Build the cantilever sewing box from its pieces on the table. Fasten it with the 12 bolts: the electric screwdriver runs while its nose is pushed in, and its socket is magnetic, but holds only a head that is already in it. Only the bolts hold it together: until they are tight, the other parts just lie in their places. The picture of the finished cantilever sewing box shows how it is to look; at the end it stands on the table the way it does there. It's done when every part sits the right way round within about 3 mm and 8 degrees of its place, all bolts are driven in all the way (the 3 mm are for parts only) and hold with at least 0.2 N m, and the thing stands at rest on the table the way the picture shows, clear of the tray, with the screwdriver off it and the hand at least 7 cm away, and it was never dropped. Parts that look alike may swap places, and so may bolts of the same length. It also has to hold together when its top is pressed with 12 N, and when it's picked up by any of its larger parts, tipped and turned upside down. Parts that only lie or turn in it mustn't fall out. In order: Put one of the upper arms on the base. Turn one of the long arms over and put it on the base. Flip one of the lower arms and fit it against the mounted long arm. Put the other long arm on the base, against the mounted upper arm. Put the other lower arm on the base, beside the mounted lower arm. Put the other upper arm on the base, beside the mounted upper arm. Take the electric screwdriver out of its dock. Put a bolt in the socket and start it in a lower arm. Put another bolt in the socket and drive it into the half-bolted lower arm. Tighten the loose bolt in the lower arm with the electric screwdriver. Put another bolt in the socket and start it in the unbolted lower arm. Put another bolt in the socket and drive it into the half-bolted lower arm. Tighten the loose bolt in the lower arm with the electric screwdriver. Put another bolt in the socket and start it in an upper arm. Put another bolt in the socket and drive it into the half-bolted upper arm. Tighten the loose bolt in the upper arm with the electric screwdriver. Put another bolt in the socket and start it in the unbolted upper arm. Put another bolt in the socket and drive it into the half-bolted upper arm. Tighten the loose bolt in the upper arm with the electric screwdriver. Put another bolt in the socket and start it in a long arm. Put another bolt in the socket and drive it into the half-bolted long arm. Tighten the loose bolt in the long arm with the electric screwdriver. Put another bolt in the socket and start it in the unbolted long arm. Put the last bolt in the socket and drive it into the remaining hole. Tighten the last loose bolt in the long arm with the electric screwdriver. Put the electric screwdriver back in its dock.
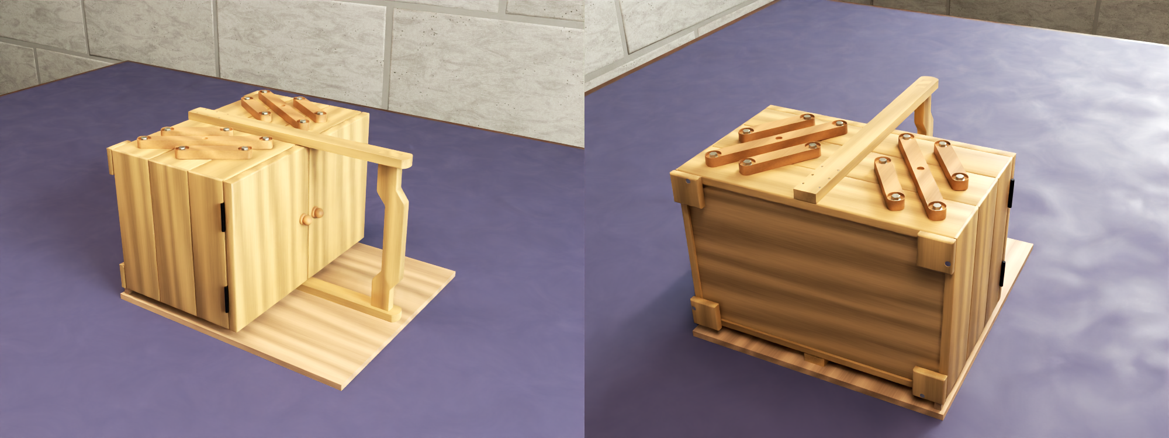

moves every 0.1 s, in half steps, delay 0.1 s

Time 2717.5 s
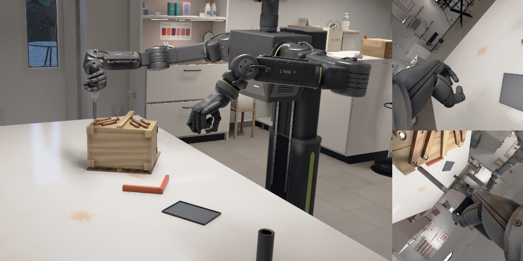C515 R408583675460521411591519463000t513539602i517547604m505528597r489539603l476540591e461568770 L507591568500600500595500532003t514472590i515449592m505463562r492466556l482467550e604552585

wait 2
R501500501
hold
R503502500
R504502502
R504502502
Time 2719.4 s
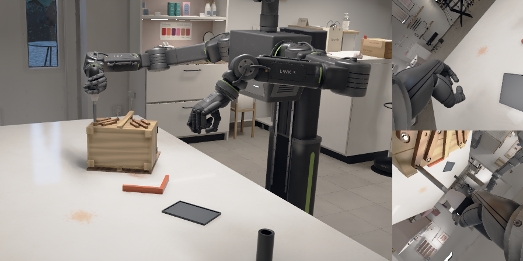C515 R408586675460521411591519463000t513539602i517547604m505528597r489539603l476540592e462569770 L507591568500600500595500532003t514472590i515449592m505463562r492466556l482467550e604552585

Rl502498499
R501498504
hold
R501498504
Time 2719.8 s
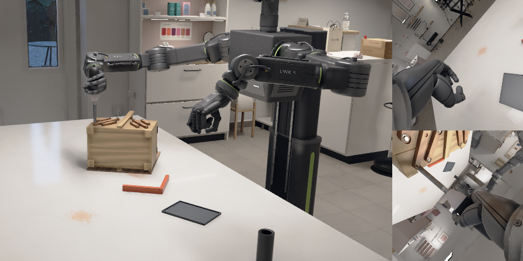C515 R408586675460521411591519463000t513539602i517547604m505528597r489539603l477540591e462569770 L507591568500600500595500532003t514472590i515449592m505463562r492466556l482467550e604552585

hold
R503500503
hold
R503500503
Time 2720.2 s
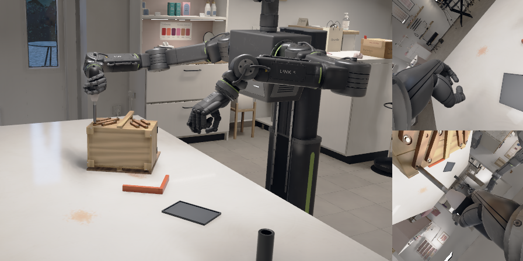C515 R408586675460521411591519463000t513539602i517547604m505528597r489539603l477540591e462569770 L507591568500600500595500532003t514472590i515449592m505463562r492466556l482467550e604552585

R501500501l501499499
R501502501
R503498503i500490496l500499500
R503496503t499511496
hold
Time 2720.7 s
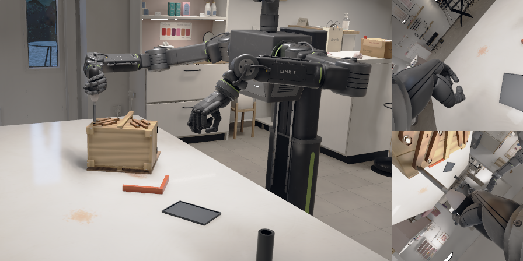C515 R408586676460521411591519463000t513539602i517547604m505528597r489539603l476540591e462569770 L507591568500600500595500532003t514472590i515449592m505463562r492466556l482467550e604552585

hold
Ri499491497
Rt498512495
hold
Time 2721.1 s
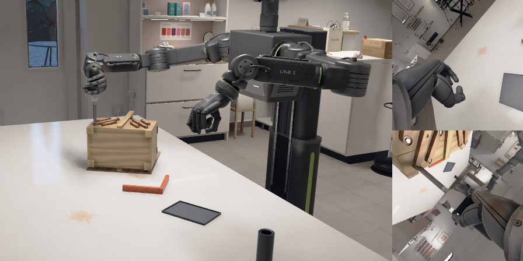C515 R408586676460521411591519463000t513538602i516547604m505528597r489539603l476540591e462569770 L507591568500600500595500532003t514472590i515449592m505463562r492466556l482467550e604552585

R501498501i500491497
hold
hold
hold
hold
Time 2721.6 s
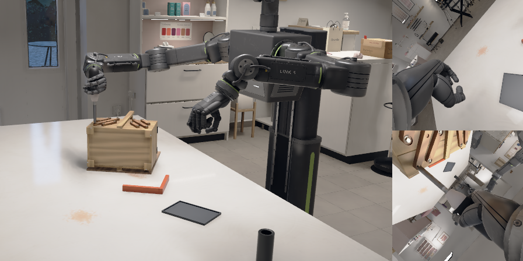C515 R408586675460521411591519463000t513539602i517547604m505528597r489539603l476540591e462569770 L507591568500600500595500532003t514472590i515449592m505463562r492466556l482467550e604552585

hold
Ri501491497
hold
hold
Ri500490496
hold
hold
hold
Rl502498499
Ri499491497
hold
hold
Rl501499500
hold
hold
hold
Rl501499499
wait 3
